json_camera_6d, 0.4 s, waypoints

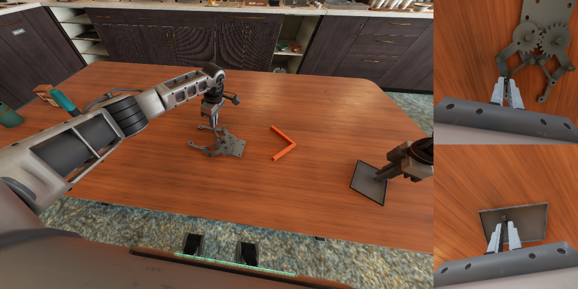R 566 106 496, 0 62 79, -57 64 -51, 12. L -14 -92 625, -2 61 79, -46 70 -55, 10. Base. Head 8 52. Camera 1249, 0 -62 -79
{"right": {"position": [0.566, 0.106, 0.496], "rotation": [0.818, 0.452, -0.355, -0.575, 0.644, -0.505], "gripper": 0.012}, "left": {"position": [-0.014, -0.092, 0.625], "rotation": [0.886, 0.376, -0.271, -0.464, 0.698, -0.545], "gripper": 0.010}, "base": [0.000, 0.000, 0.000], "head": [0.138, 0.908]}

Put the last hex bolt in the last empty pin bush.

{"right": {"position": [0.566, 0.114, 0.507], "rotation": [0.818, 0.452, -0.355, -0.575, 0.644, -0.504], "gripper": 0.012}, "left": {"position": [-0.014, -0.092, 0.625], "rotation": [0.886, 0.376, -0.271, -0.463, 0.698, -0.545], "gripper": 0.000}, "base": [0.000, 0.000, 0.000], "head": [0.138, 0.907]}
